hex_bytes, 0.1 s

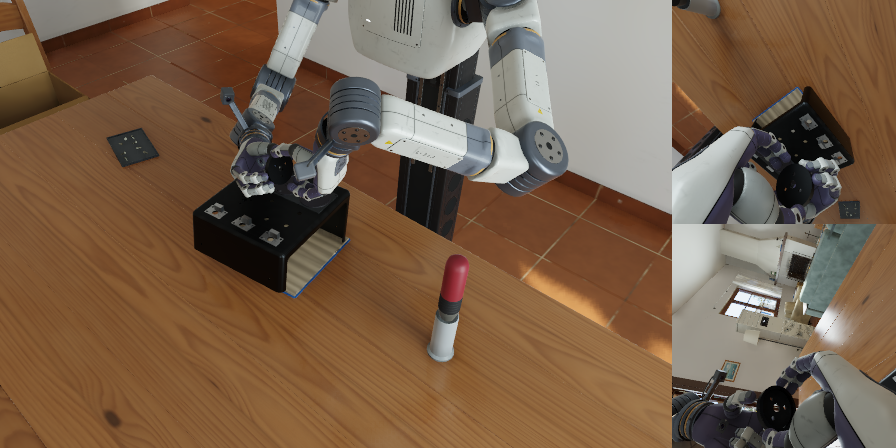R -101 576 791, 69 -34 -63, -58 24 -77, 48, tips 15 14 124, 24 77 125, 6 77 125, -10 43 56, -22 42 51. L -80 564 773, -72 35 59, -42 -91 3, 51, tips 15 -14 124, 24 -80 125, 6 -80 125, -10 -40 66, -21 -39 59. Base. Camera 1611, 0 66 75, 100 0 0

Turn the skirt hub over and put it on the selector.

800800800800800800A6F800800800800800800800800800800800800800800800801804772800800800766800800800800800800800800800800800800800800800800800800
